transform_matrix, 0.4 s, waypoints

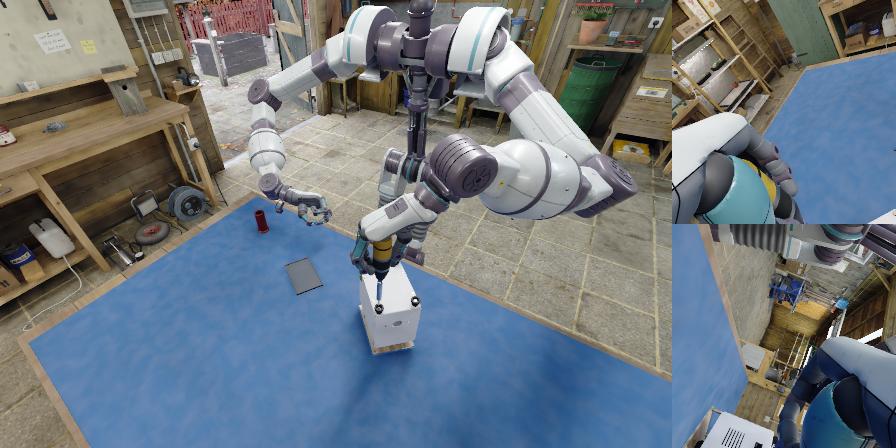R 463 -100 148, 52 83 -20, -84 54 5, 0, tips 25 50 133, 28 65 134, 9 55 81. L 683 264 362, 3 -2 -100, -75 66 -4, 25, tips 22 -33 153, 34 -76 154, 9 -82 154. Base. Camera 1087 480 843, -60 -49 -64, -60 80 -5
right matrix: -0.151 -0.840 0.521 0.463 -0.137 0.540 0.830 -0.100 -0.979 0.054 -0.197 0.148; gripper: 0.000; thumb: 0.025 0.050 0.133; index: 0.028 0.065 0.134; middle: 0.009 0.055 0.081
left matrix: -0.662 -0.749 0.031 0.683 -0.749 0.662 -0.025 0.264 -0.002 -0.040 -0.999 0.362; gripper: 0.025; thumb: 0.022 -0.033 0.153; index: 0.034 -0.076 0.154; middle: 0.009 -0.082 0.154
base: 0.000 0.000 0.000

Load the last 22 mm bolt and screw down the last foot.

right matrix: -0.149 -0.840 0.522 0.462 -0.136 0.540 0.830 -0.100 -0.979 0.053 -0.195 0.149; gripper: 0.001; thumb: 0.025 0.052 0.132; index: 0.028 0.064 0.134
left matrix: -0.662 -0.748 0.039 0.681 -0.749 0.662 -0.020 0.263 -0.011 -0.042 -0.999 0.355; gripper: 0.011; thumb: 0.023 -0.062 0.143; index: 0.032 -0.068 0.152; middle: 0.008 -0.062 0.145
